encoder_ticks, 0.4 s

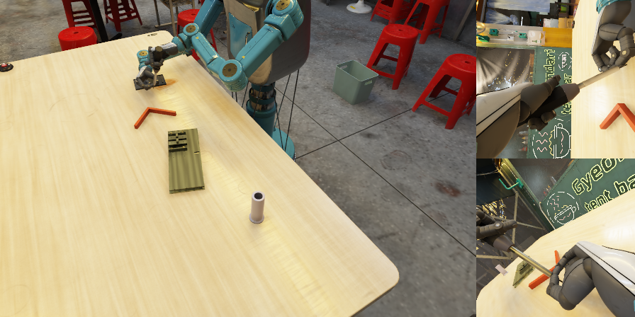R joints 37 9 -7 59 92 -71 -7, 548 -68 61, -34 92 -20, 94 34 -4, 0, tips 17 39 106, 19 51 108, 6 45 63. L joints 66 12 -75 109 -12 -96 29, 563 32 184, 59 47 -65, -78 54 -32, 0, tips 67 -95 78, 21 -31 72, 5 -29 62. Torso joints 255. Base. Camera 839 1181 833, -36 -61 -71, -87 50 1
2465,2156,1964,2724,3098,1244,1974,0,17,39,106,19,51,108,6,45,63,2795,2190,1190,3286,1913,957,2380,0,67,-95,78,21,-31,72,5,-29,62,255,0,0,2048

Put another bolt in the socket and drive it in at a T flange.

2464,2156,1963,2727,3097,1245,1975,0,18,41,105,20,47,104,6,45,65,2853,2141,1159,3236,1951,942,2303,0,65,-96,80,21,-31,65,5,-35,57,255,0,0,2048
